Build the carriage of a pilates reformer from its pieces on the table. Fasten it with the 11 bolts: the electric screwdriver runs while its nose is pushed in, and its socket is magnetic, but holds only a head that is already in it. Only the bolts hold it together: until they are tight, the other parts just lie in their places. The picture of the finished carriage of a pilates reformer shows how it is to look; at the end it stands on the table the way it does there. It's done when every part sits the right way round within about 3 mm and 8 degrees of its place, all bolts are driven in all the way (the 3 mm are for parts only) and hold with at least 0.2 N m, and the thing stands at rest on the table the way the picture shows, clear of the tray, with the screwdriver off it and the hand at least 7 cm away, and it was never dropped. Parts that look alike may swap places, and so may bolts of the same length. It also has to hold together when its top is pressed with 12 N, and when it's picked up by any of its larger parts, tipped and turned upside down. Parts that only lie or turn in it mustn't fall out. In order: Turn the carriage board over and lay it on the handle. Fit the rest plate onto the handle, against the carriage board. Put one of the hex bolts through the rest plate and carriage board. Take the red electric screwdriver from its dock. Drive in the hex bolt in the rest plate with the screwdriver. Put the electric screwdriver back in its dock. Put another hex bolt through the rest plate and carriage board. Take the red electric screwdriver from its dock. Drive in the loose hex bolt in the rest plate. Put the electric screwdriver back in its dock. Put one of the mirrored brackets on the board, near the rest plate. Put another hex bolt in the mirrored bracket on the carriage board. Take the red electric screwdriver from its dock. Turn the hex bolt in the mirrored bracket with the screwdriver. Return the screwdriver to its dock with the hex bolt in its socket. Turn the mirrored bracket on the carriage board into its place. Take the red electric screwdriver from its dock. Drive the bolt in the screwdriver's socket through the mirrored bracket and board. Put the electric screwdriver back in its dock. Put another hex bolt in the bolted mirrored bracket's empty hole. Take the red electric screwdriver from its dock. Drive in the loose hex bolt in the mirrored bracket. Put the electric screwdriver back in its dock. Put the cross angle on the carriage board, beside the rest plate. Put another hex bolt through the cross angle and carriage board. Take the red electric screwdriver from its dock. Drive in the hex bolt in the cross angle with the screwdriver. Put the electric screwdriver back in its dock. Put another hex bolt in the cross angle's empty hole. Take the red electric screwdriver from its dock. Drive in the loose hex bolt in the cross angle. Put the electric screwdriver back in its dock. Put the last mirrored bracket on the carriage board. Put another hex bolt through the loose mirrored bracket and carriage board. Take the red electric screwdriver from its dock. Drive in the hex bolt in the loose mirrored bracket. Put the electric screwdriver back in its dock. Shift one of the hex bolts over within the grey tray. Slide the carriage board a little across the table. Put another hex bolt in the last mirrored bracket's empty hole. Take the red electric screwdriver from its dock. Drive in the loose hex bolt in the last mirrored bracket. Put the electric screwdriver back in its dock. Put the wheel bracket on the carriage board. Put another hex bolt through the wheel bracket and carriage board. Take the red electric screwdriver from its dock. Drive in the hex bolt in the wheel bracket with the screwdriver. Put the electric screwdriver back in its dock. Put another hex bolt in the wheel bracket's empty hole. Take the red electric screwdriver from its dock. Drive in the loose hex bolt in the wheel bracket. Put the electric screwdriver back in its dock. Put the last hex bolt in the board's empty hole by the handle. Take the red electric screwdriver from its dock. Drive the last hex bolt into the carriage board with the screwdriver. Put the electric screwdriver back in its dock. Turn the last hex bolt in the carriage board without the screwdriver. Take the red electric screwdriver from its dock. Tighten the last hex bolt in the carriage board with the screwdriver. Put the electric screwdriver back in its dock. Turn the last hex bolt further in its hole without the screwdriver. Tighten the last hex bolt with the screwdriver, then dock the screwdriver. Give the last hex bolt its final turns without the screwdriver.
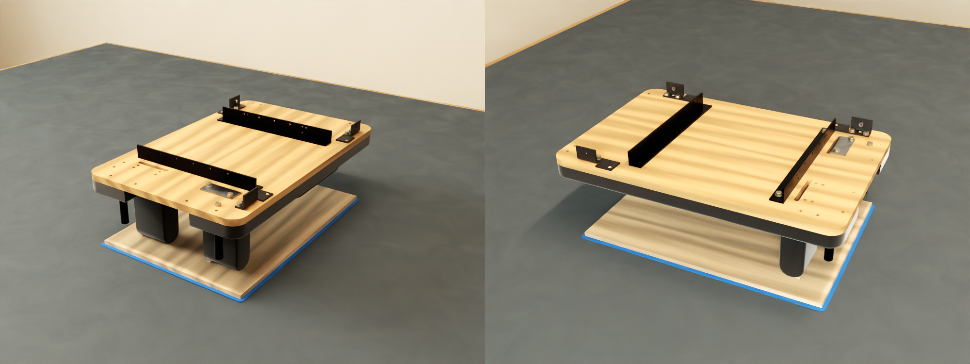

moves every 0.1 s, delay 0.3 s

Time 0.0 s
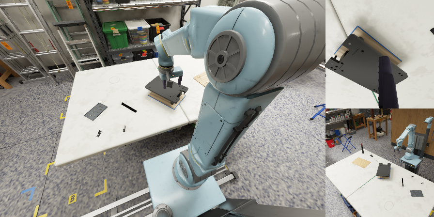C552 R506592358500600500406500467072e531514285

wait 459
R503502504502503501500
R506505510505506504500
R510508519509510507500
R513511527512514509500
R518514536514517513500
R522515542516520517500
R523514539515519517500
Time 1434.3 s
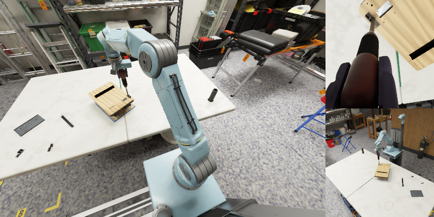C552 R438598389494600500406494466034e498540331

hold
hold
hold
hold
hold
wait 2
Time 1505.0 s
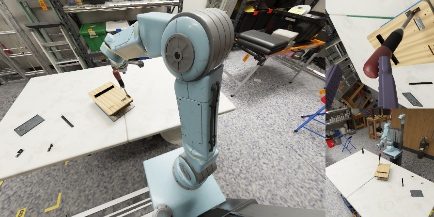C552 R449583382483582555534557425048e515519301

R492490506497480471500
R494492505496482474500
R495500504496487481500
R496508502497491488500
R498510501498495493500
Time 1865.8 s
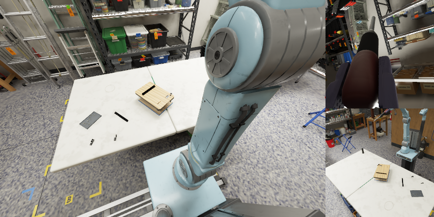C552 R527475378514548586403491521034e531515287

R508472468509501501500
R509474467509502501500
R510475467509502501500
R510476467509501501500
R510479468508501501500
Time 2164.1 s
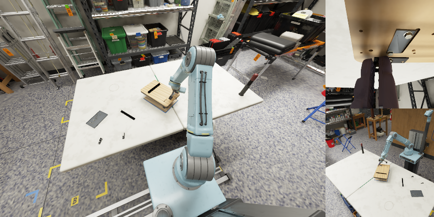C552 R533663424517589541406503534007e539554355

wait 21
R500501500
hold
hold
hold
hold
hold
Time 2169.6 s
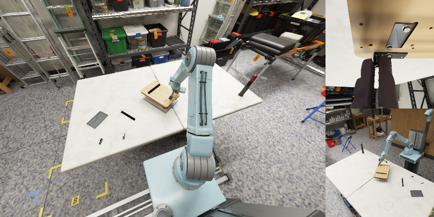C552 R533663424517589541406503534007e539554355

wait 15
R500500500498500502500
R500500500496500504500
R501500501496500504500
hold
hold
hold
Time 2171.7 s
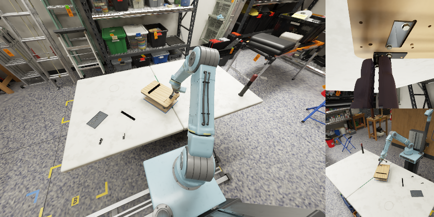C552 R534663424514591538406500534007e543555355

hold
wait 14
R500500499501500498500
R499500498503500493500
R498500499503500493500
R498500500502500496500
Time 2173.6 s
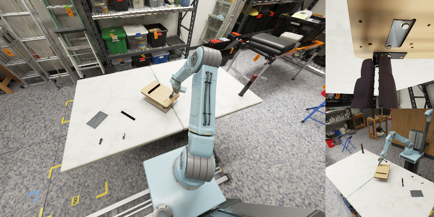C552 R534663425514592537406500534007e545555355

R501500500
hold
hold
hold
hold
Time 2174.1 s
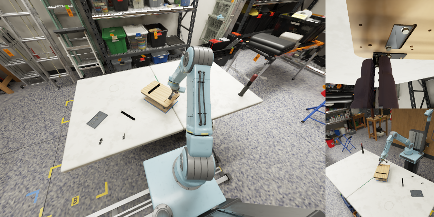C552 R533663424521589541406506534007e537554355

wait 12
R500500500501500500500
R501501500503500500500
R500500500503500500500
R499500500
hold
hold
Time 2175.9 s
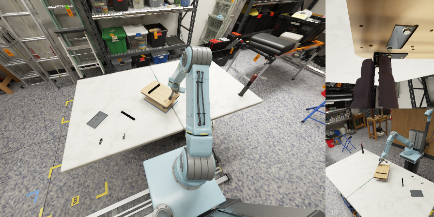C552 R533663424521588543406505534007e536554355

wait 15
R501500500500500501500
R501500500499500503500
R501500500498500503500
R501500500
R500500500
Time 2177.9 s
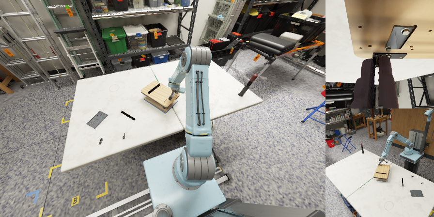C552 R533663424520588543406505534007e535554355

hold
hold
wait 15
R500499500501500498500
R499499500502500497500
hold
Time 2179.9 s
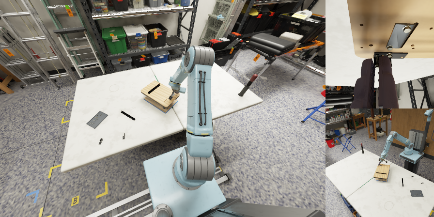C552 R533663424518589542406503534007e538554355

hold
hold
hold
hold
hold
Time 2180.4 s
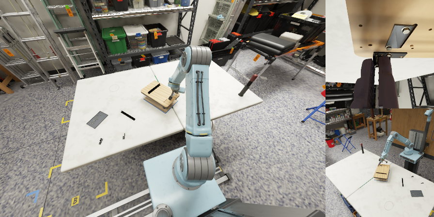C552 R533663424520588543406505534007e535554354

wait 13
R500501500
R500504500
R500506500
R500506500
Re498504498
hold
hold
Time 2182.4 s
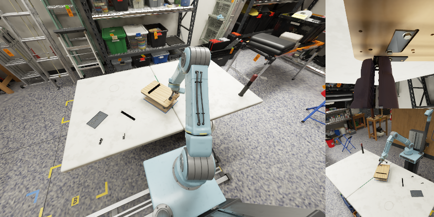C552 R533665424520588543406505534007e535554355

hold
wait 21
R500501500
R500502500
hold
hold
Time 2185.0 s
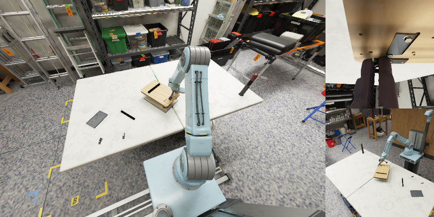C552 R533664424520588543406505534007e534554355

hold
hold
hold
hold
hold
hold
hold
hold
hold
hold
hold
hold
hold
hold
hold
hold
hold
hold
hold
hold
R500501500
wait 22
R500502500
hold
hold
hold
hold
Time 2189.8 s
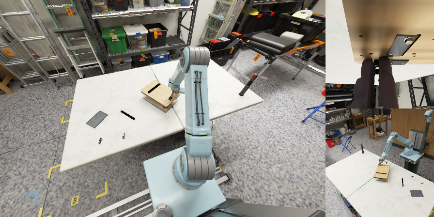C552 R533664424520588543406505534007e534554355

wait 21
R500500500
R500495500e498494501
R500492500
hold
R500500500
hold
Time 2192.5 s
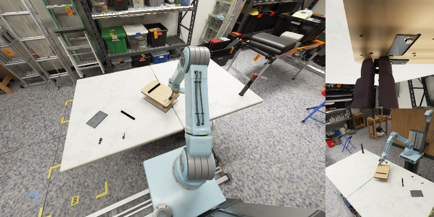C552 R533664424520588543406505534007e534554355

hold
hold
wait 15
R500500500500500498500
R500499501500500497500
hold
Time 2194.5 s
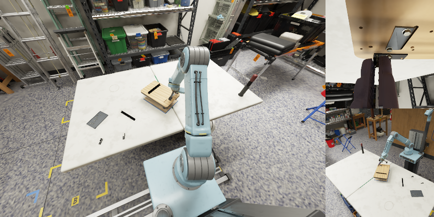C552 R533664424520588543406505534007e534554355

R500500500500500499500
hold
hold
hold
hold
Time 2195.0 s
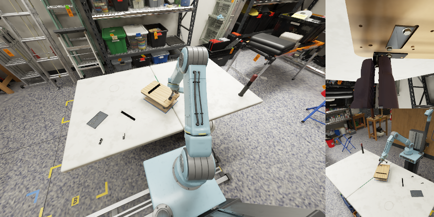C552 R533664424523587543406507534007e532554355

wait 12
R501500500501500501500
R501500501503500503500
R501500500503500504500
hold
R500500500501500501500
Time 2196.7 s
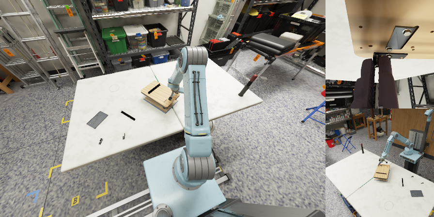C552 R533664424522587544406506534007e532554355

hold
R500500500
hold
hold
hold
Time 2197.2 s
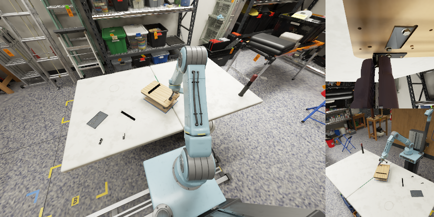C552 R533664424519586547406502534007e531553354

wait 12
R500500500497500500500
R500500501495500501500
R500500501496500502500e509500503
hold
hold
hold
hold
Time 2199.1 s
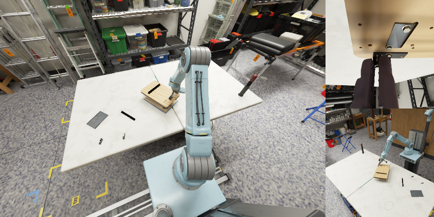C552 R533664425518589542406502534007e535554355

hold
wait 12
R500500500500500499500
R500501499502500497500
R499501499503500496500
R499500499502500497500
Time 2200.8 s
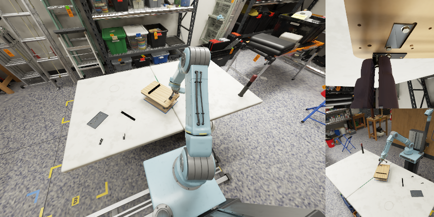C552 R533665425517589542406502534007e535554355

hold
hold
hold
hold
hold
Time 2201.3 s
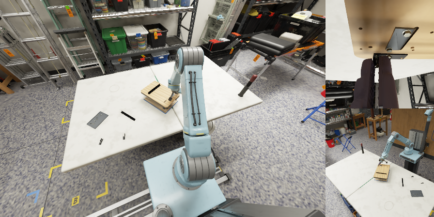C552 R533665424521587545406505534007e529554355

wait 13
R501500501502500502500
R501500500503500505500
R501499499502500505500
hold
R500500500
hold
hold
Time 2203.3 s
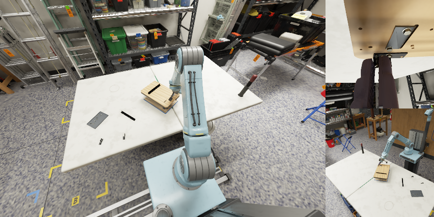C552 R534665424517587547406500534007e529554354

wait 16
R500502500
R500504500
R500505500
R500505500e499506499
hold
hold
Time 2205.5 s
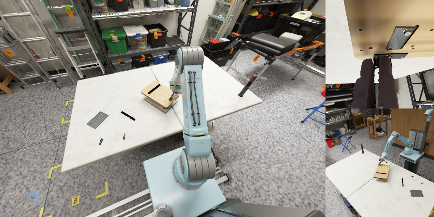C552 R534665424517586547406499535007e528554354

hold
hold
hold
hold
hold
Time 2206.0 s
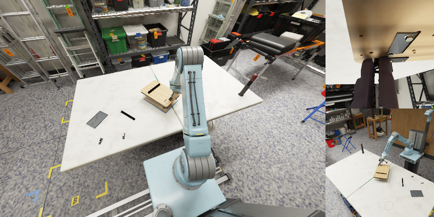C552 R534665424517587547406499534007e528554354

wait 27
R500501500
R500502500
hold
R500500500
hold
hold
hold
hold
hold
hold
hold
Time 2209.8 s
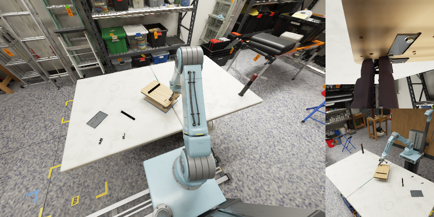C552 R534665424517587547406499534007e528554354

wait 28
R500499500
R500494500e500494500
R500488500e500487500
R500486500
R500491500e500491501
R500497500
hold
hold
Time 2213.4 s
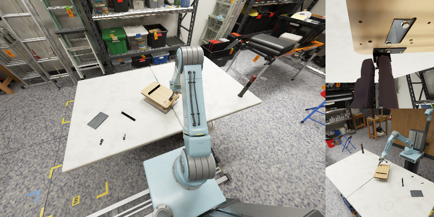C552 R533664424517587547406499535007e528553354

hold
hold
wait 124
R500497500
R500493499
R500489500
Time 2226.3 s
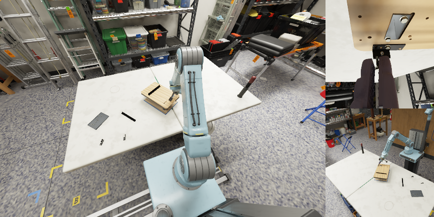C552 R534665424517587547406499534007e528554354

R500486501
R500484501
R500483500
R500485500
R501489500
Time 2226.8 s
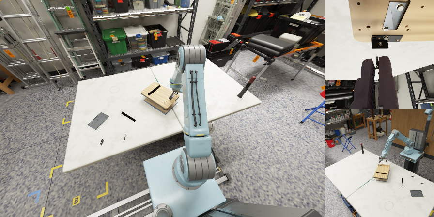C552 R533661424517587547406499534007e530551352

R500494501
hold
R500500500
hold
hold
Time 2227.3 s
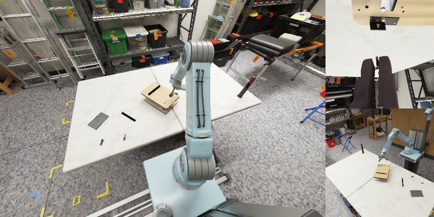C552 R534654424517586547406499534007e534547349

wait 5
R500499500e504503496
Re507506494
Re508507493
Re508508492
Re508510491
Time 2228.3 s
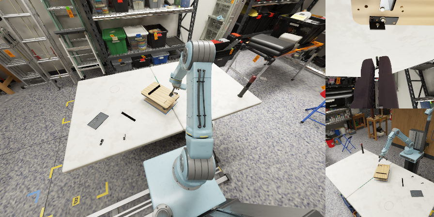C552 R534652424517587547406499534007e534546348

Re508511490
Re508511490
Re507511491
R500500501e506511492
Re504510493
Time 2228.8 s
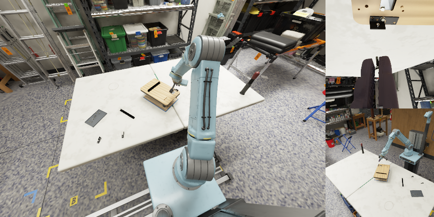C552 R534642424517587547406499534007e539541344

Re503508494
R500500500
R500501500e502504498
hold
hold
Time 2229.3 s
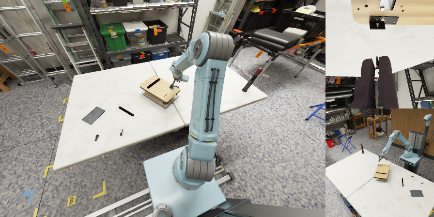C552 R534633425517586547406499534007e541538340

hold
hold
hold
hold
hold
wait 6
